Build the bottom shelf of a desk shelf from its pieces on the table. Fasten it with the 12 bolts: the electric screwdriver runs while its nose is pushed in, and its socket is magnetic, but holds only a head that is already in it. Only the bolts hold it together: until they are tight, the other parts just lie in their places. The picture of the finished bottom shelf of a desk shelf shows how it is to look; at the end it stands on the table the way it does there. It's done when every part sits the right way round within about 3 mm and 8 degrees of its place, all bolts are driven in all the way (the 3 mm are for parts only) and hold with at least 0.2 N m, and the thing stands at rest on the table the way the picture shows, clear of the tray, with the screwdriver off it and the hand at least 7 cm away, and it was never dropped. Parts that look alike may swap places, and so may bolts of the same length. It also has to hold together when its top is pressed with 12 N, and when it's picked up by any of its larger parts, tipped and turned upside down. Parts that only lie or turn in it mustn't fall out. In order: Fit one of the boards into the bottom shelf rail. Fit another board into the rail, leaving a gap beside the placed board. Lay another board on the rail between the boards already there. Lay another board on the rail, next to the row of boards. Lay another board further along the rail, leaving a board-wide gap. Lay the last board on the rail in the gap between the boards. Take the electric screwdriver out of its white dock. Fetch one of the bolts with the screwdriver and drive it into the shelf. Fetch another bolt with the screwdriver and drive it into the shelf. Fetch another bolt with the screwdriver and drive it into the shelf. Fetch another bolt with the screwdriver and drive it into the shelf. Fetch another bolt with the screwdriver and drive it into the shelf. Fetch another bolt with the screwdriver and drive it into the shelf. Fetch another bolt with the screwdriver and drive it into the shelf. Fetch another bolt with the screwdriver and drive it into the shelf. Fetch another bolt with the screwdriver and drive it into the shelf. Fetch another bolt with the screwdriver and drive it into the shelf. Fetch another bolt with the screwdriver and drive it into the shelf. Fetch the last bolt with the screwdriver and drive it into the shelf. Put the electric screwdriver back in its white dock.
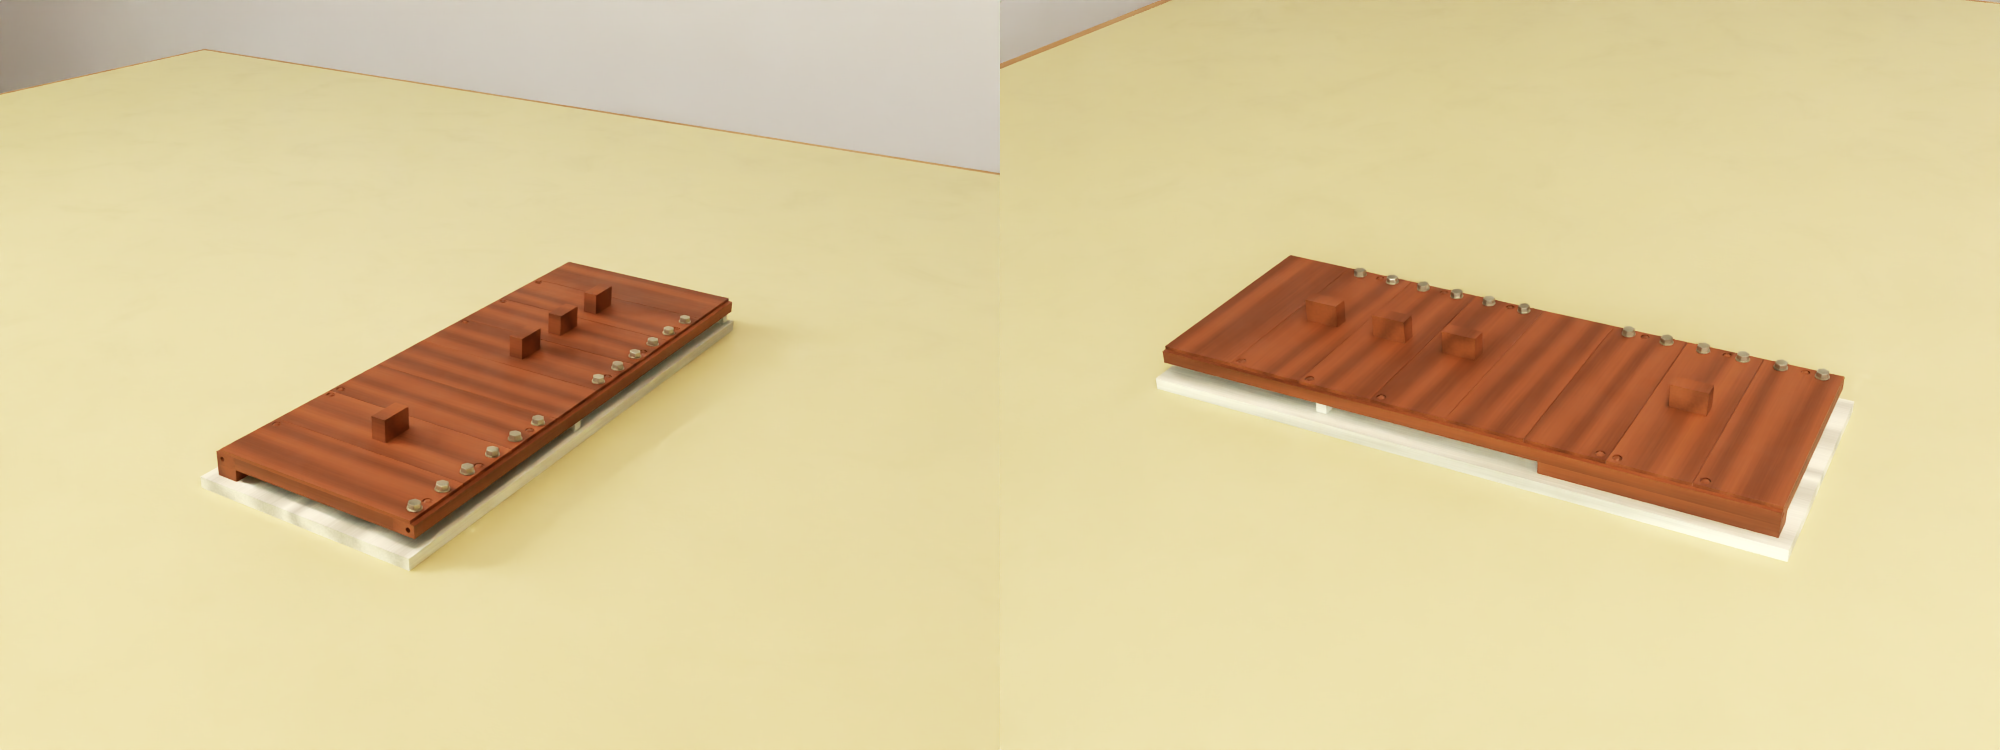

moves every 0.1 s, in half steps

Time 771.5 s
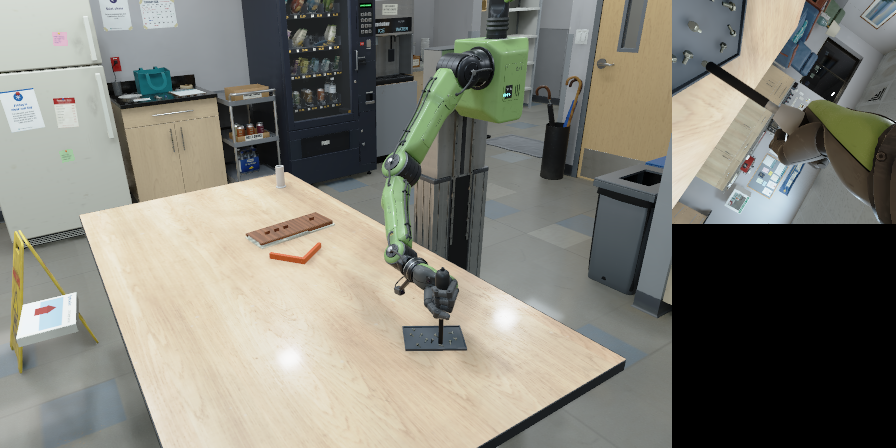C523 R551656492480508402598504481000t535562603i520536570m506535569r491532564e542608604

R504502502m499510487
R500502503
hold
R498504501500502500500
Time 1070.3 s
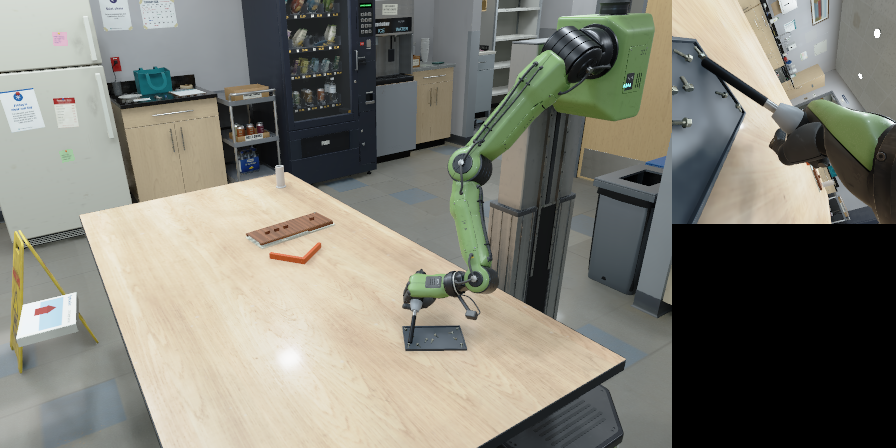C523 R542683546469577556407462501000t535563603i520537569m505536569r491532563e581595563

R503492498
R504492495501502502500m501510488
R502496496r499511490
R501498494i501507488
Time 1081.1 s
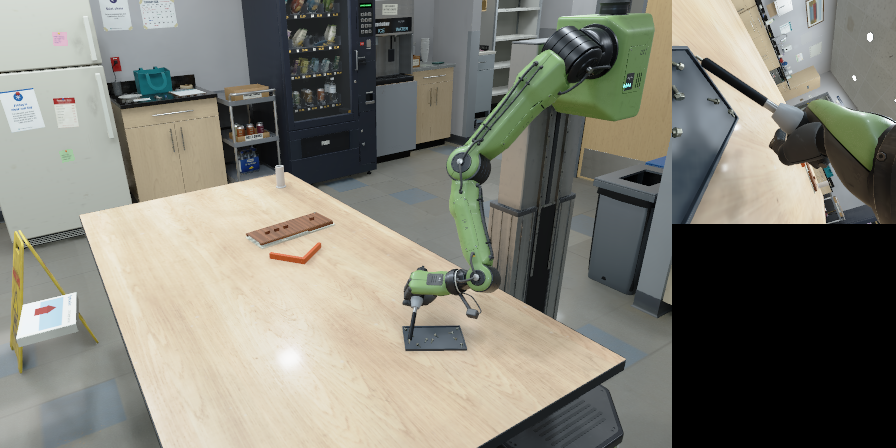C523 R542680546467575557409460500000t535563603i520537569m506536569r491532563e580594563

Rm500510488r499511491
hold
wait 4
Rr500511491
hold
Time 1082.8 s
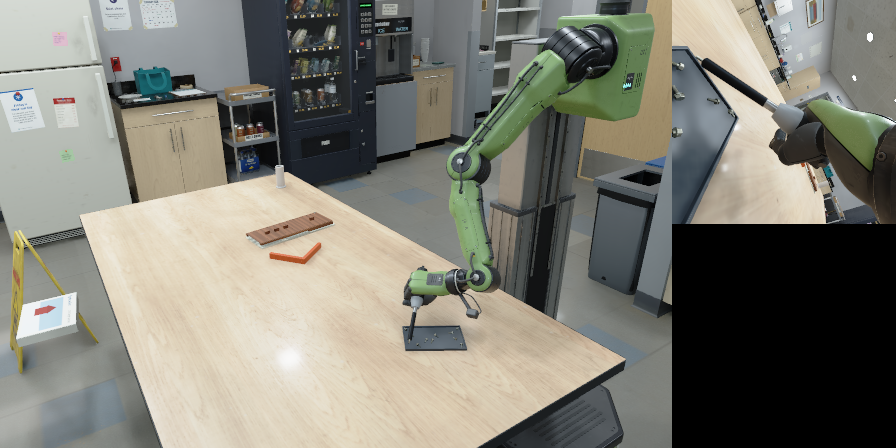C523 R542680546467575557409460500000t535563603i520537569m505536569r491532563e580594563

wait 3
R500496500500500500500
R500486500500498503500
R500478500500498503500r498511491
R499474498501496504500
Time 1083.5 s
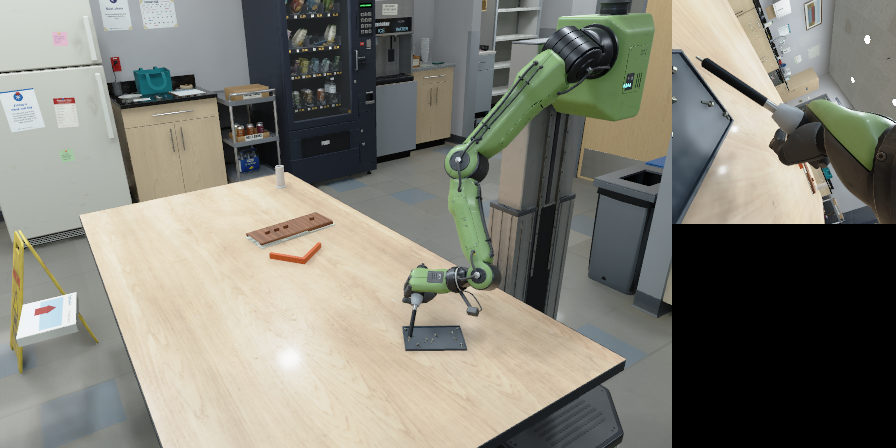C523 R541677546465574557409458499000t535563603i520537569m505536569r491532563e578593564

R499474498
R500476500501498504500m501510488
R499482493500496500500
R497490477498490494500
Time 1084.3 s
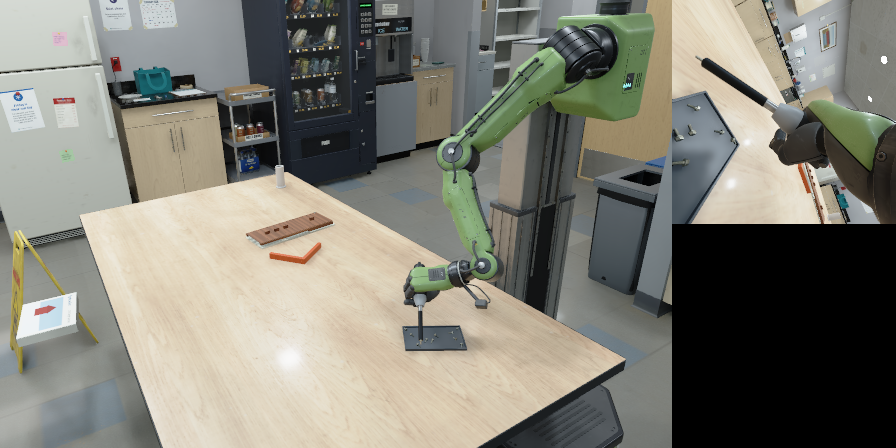C523 R540672534462578550408467482000t535563603i520537569m506536569r491532563e572587562

R505504435500468480500m500510488r499511491
R508502438501468482500
R509504440502468480500
R511504443504468482500
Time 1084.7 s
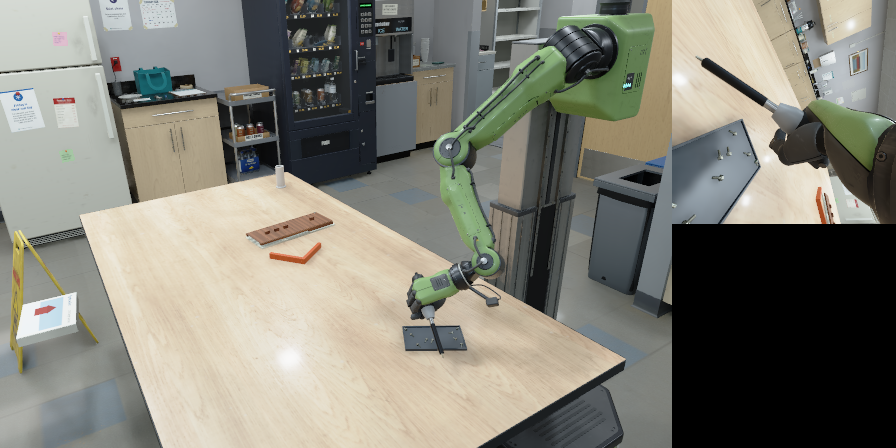C523 R541674520462582543411480460000t535563603i520537569m506536569r491532563e570584559

R513502445502466483500
R515500448502466483500
R517502454503466485500m499510488
R519502452505466486500r500511490
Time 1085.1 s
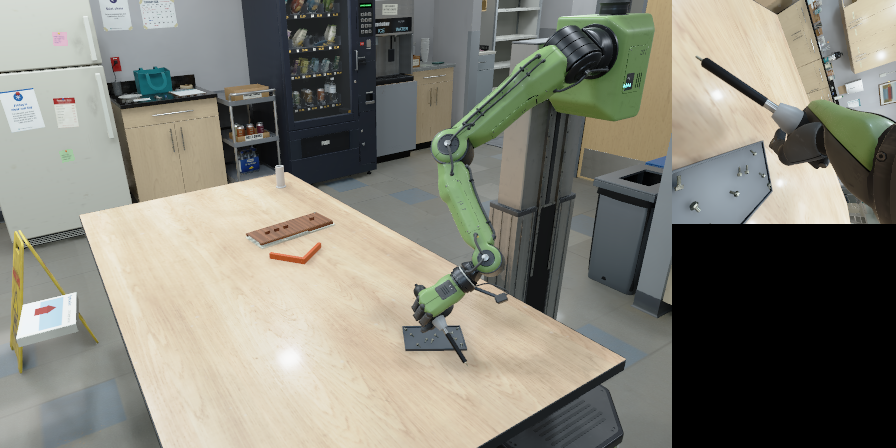C523 R543674510462585537420490441000t535563603i520537569m506536569r491532563e567581557

R518502455505466486500
R520502457505464486500
R519502460503464488500
R521502461504464489500
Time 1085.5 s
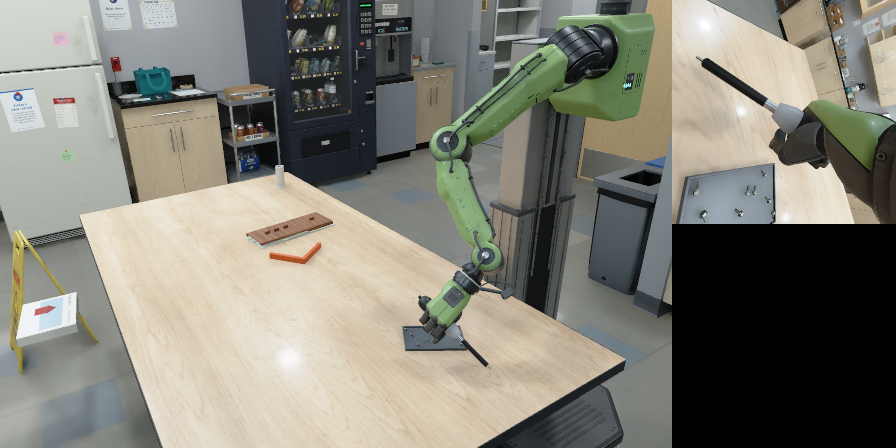C523 R547675499461587530440501420000t535563603i520537569m505536569r491532563e566579554

R521500466505464491500
R521500466504464492500m500510488
R523500467503464490500
R523500467501464492500
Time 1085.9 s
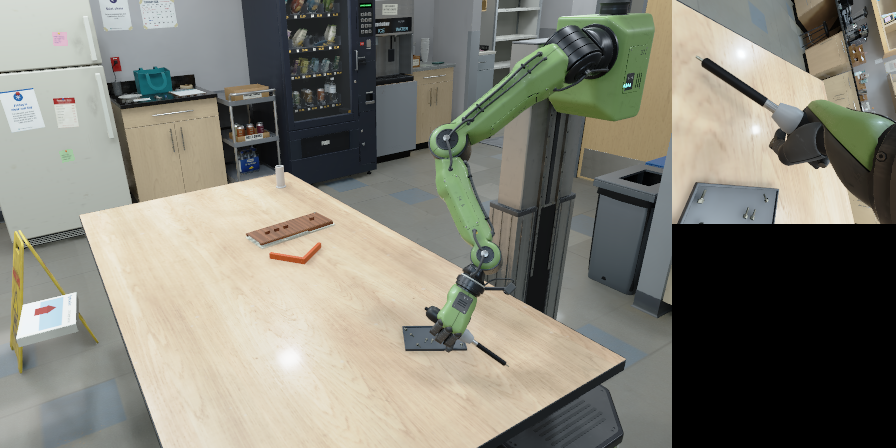C523 R551676491460589523463507407000t535563603i520537569m505536569r491532563e565578553

R524500469502464493500i502508488
R524500472502464496500r499512491
R524498472501462494500
R522496473499462496500
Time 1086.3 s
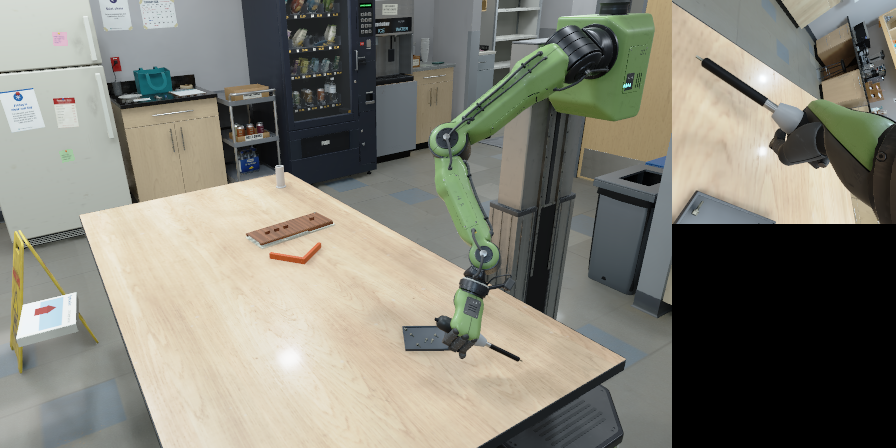C523 R556676484458590514489510401000t535563603i520537569m505536569r491532563e565577552

R523496474499464496500
R524498476498464497500
R524498476499462498500
R523496477497462500500m501510488r498511491
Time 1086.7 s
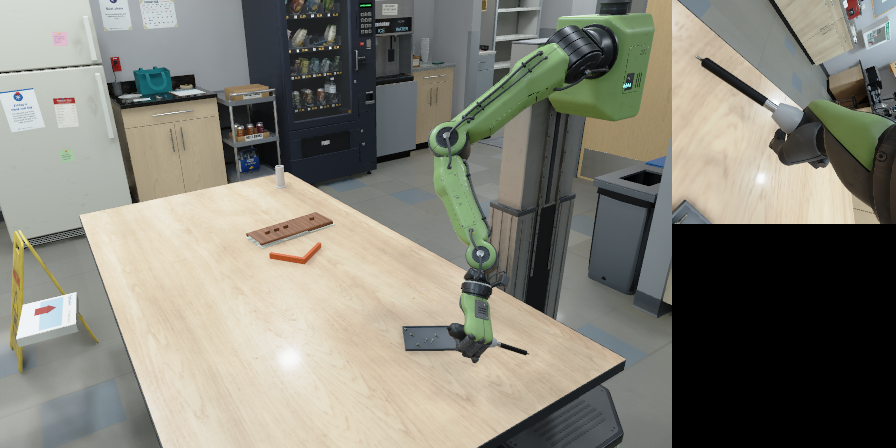C523 R561676479457590502517510402000t535563603i520537569m505536569r491532563e564576551

R523494477496462498500
R522494480494464499500i501508488
R524492482494464499500
R524492482493464501500
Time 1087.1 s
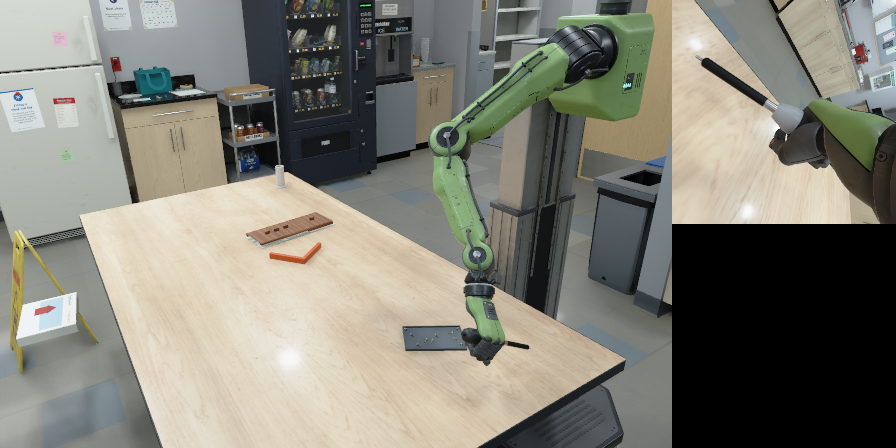C523 R566675473458590488543507410000t535563603i520537569m506536569r490532563e564576550

R524490482491464502500m500510488
R524490482490464500500
R523490484488464501500
R522490486488464501500
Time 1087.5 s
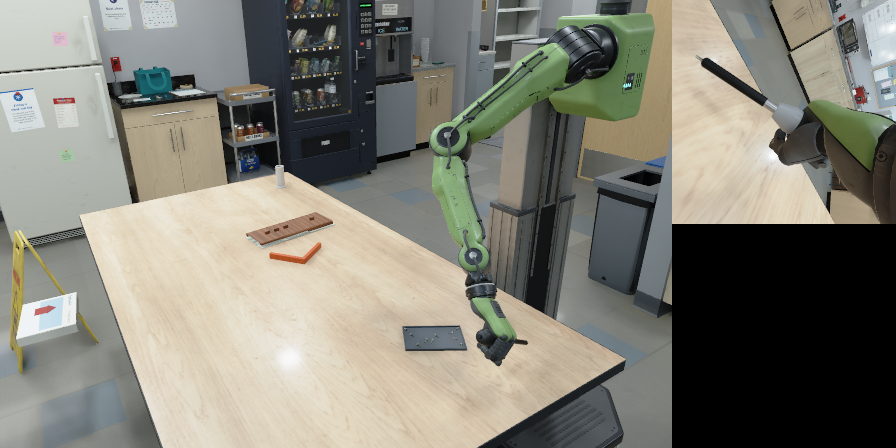C523 R571673469463588471565503424000t535563603i520537569m506536569r490532563e565576549

R523488487487466503500
R523484484486466501500
R523484484484466502500m499510488r499511490
R522484486482468504500
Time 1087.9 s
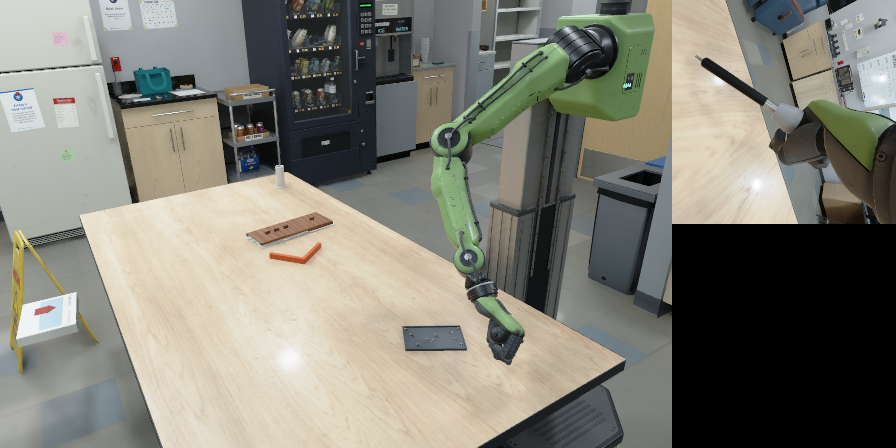C523 R575671464470584454582497443000t535563603i520537569m506536569r490532563e565576548

R523484487482468504500
R524480489480468503500
R524478489480470503500r500512491
R523478490480472503500
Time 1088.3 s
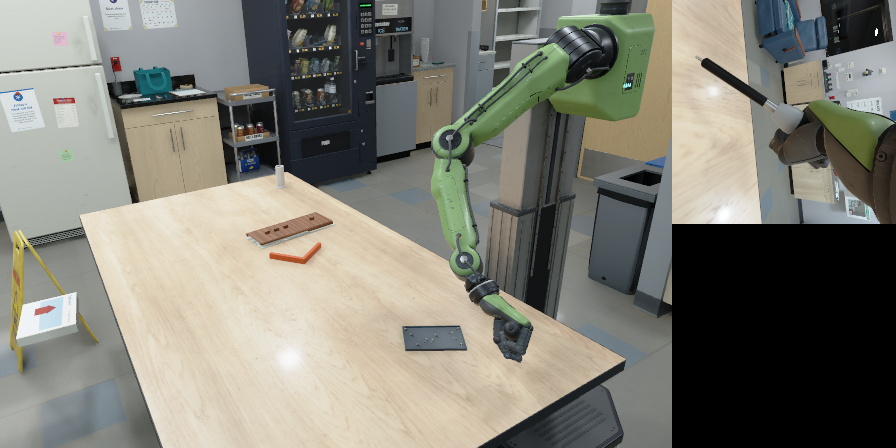C523 R581667461481575437593493464000t535563603i520537569m505536569r491532563e566578548

R524478492478472504500
R524476492475472504500m500510488
R524474492474472502500
R523472490474474502500
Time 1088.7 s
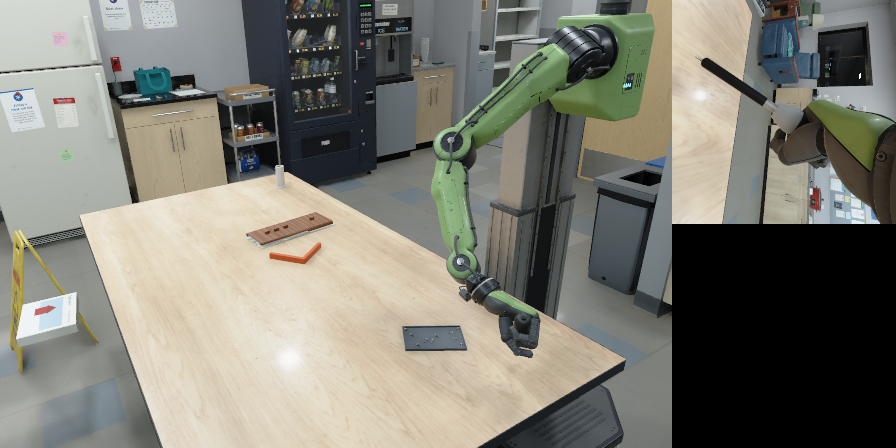C523 R586662458494562422599492485000t535563603i520537569m505536569r491532563e567579547

R523470490472476504500
R522470493472476504500
R522470496471478502500
R522468493470480503500
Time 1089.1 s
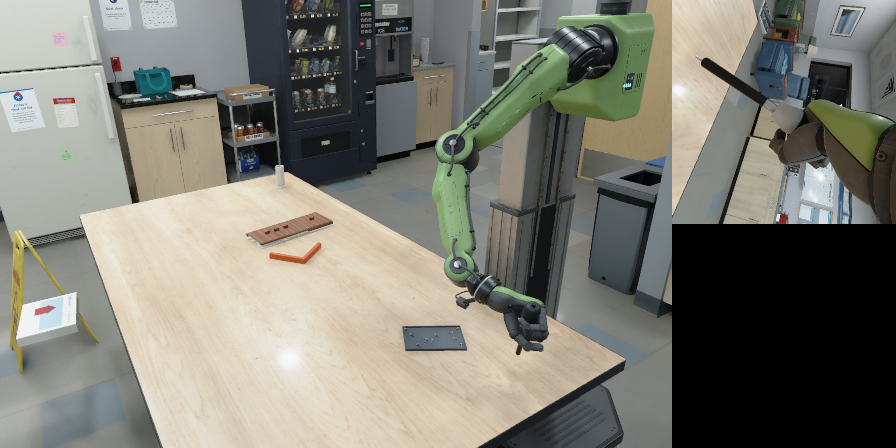C523 R591656456505547412600493502000t535563603i520537569m505536569r491532563e568581546

R522466493470480503500i501508488
R524464494468482502500r499511490
R522464496468482502500m501510488
R522462496467484500500
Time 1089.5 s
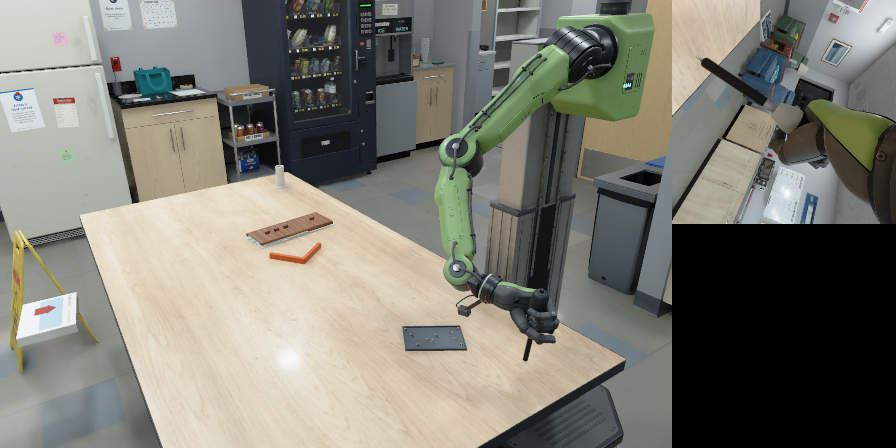C523 R597647454519522404598497519000t535563603i520537569m505536569r491532563e570582545

R519464498470486501500r498511491
R514470499476490501500
R510480500483494501500
R506490501
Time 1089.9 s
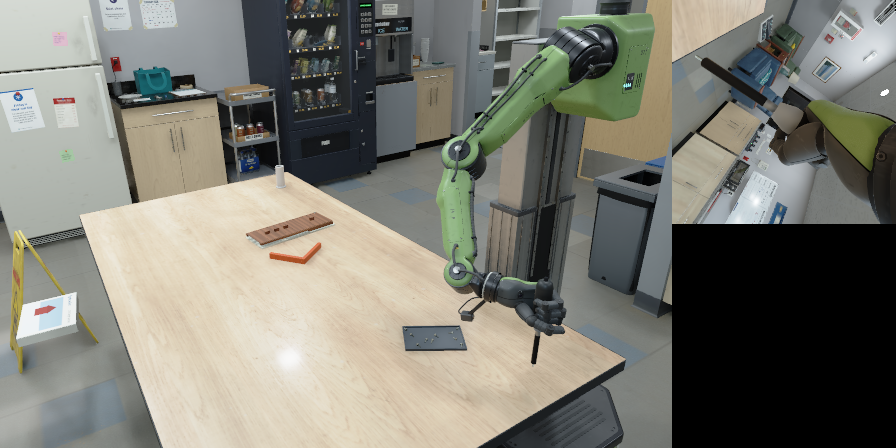C523 R600640454527504404596502527000t535563603i520537569m506536569r490532563e572584543

R503496500498498501500m500510488
R500498500501500502500
hold
hold
hold
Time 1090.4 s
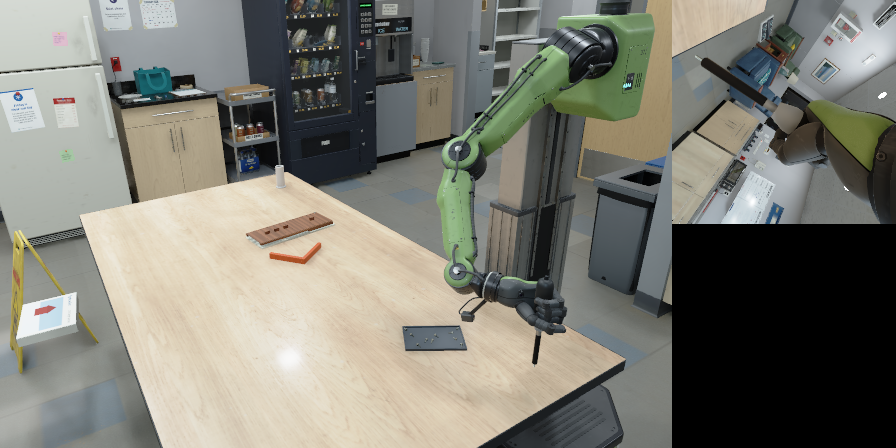C523 R600640454527504404596503527000t535563603i520537569m506536569r490532563e572584543

Rr499512491
Rm499510488 B496500500
B488500500
B477500500
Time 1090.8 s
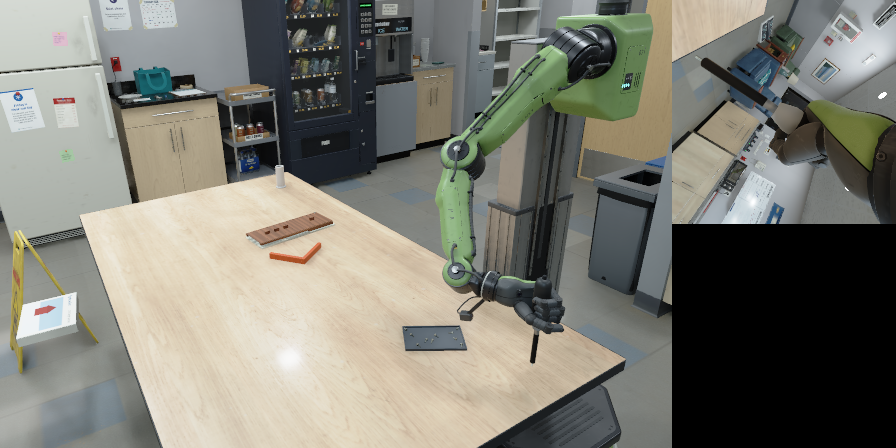C523 R599640456527504404596503527000t535563603i520537569m505536569r491532563e571584545

B467500500
Rr500511491 B459500500
B451500500
Rm500510488 B444500499
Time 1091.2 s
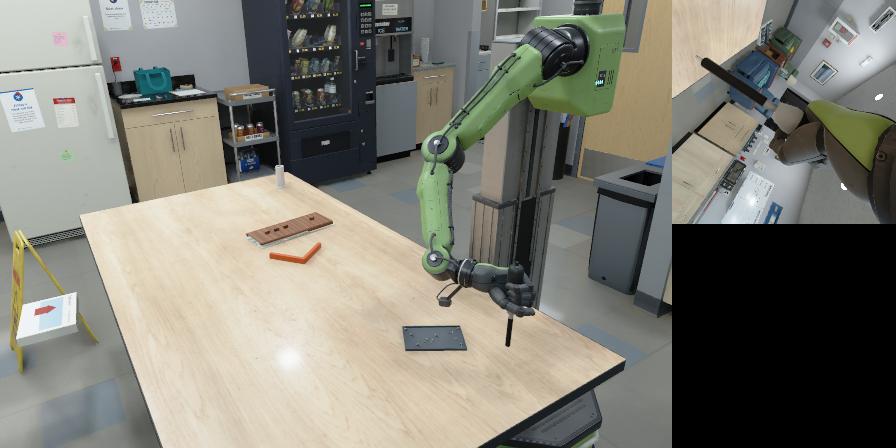C523 R589640472527504404596503527000t535563603i520537569m505536569r491532563e562584559

B438500499
Rr499511490 B434500500
B431500500
B429500500
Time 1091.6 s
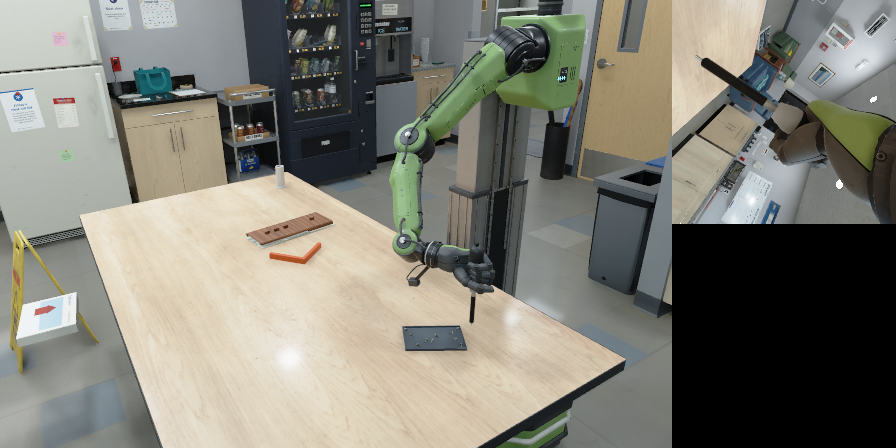C523 R575640496527504404596503527000t535563603i520537569m505536569r491532563e548584583

B428500500
Rm501510488 B430500500
B432500500
B436500499
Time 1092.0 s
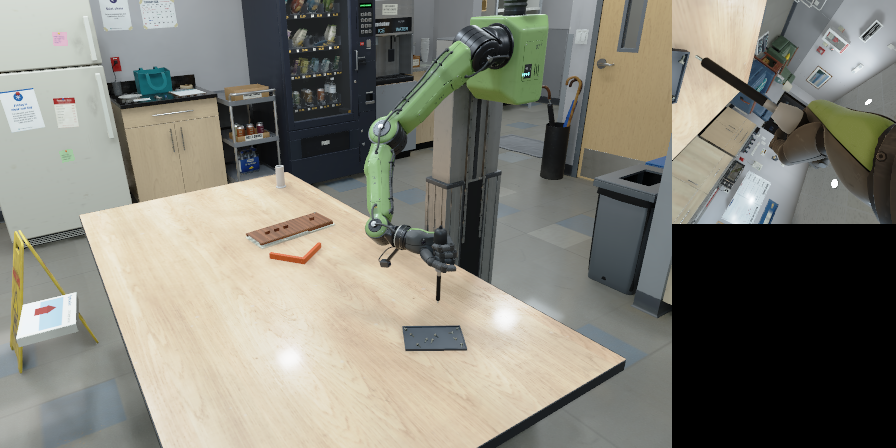C523 R560640522527503404596503527000t535563603i520537569m506536569r491532563e533584608

B441500499
B447500500
B456500500
B464500500
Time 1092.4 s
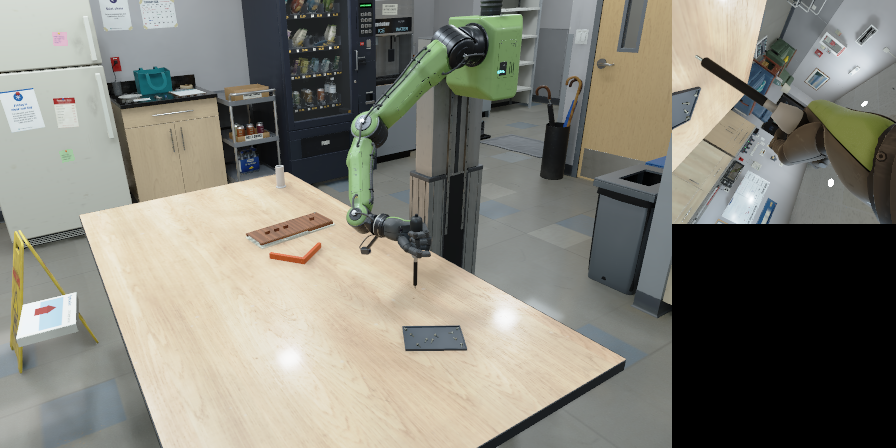C523 R548640540527503404596503527000t535563603i520537569m506536569r491532563e522584628

Rm500510489 B473500500
B482500500
B492500500
R500500497m499510488 B498500497
